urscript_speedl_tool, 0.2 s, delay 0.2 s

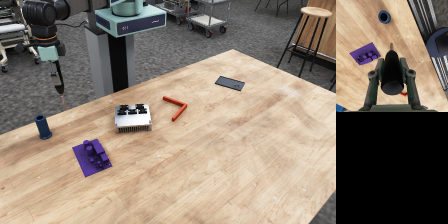R -377 474 794, 1 100 1, -17 -1 99, 33. Base. Camera 723, 3 61 79, 100 -4 0

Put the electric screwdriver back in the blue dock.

speedl(in_tool([0.098, -0.030, 0.003, 0.00, 0.00, 0.00]), a=5)
rq_move(216)
set_base([0.000, 0.000, 0.00])
